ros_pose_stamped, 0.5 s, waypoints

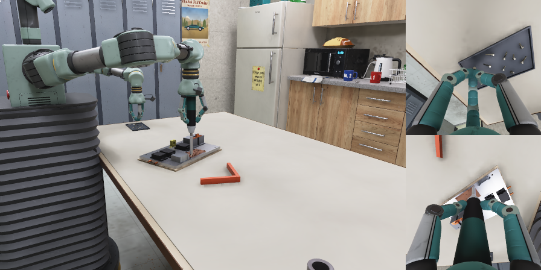R 502 -357 172, 1 0 -100, -77 64 -1, 27, tips 0 -22 146, 19 12 146, -17 11 146. L 515 321 37, 0 0 -100, 0 -100 0, 0, tips 0 4 146, 4 -1 146, -5 -4 146. Base. Camera -10 -1335 421, 48 83 -27, 87 -50 1
right_pose: {position: {x: 0.5020, y: -0.3570, z: 0.1719}, orientation: {x: -0.424, y: 0.906, z: -0.001, w: 0.006}}
right_gripper: {position: 0.0268}
right_thumb: {thumb_x: 0.0000, thumb_y: -0.0218, thumb_z: 0.1458}
right_index: {index_x: 0.0189, index_y: 0.0119, index_z: 0.1457}
right_middle: {middle_x: -0.0170, middle_y: 0.0105, middle_z: 0.1460}
left_pose: {position: {x: 0.5146, y: 0.3212, z: 0.0368}, orientation: {x: -1.000, y: -0.001, z: 0.001, w: 0.000}}
left_gripper: {position: 0.0000}
left_thumb: {thumb_x: 0.0000, thumb_y: 0.0042, thumb_z: 0.1455}
left_index: {index_x: 0.0044, index_y: -0.0009, index_z: 0.1456}
left_middle: {middle_x: -0.0050, middle_y: -0.0041, middle_z: 0.1464}
base: {forward: 0.0000, left: 0.0000, turn_left: 0.000}

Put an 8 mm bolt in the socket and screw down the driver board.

right_pose: {position: {x: 0.5020, y: -0.3570, z: 0.1679}, orientation: {x: -0.424, y: 0.906, z: 0.002, w: 0.008}}
right_gripper: {position: 0.0122}
right_thumb: {thumb_x: 0.0000, thumb_y: 0.0073, thumb_z: 0.1287}
right_index: {index_x: -0.0180, index_y: -0.0110, index_z: 0.1129}
right_middle: {middle_x: 0.0159, middle_y: -0.0075, middle_z: 0.1220}
left_pose: {position: {x: 0.5146, y: 0.3207, z: 0.0374}, orientation: {x: -1.000, y: -0.001, z: 0.001, w: 0.000}}
left_gripper: {position: 0.0489}
left_thumb: {thumb_x: 0.0000, thumb_y: -0.0253, thumb_z: 0.1223}
left_index: {index_x: -0.0320, index_y: 0.0178, index_z: 0.1082}
left_middle: {middle_x: 0.0318, middle_y: 0.0183, middle_z: 0.1084}
base: {forward: 0.0000, left: 0.0002, turn_left: 0.000}
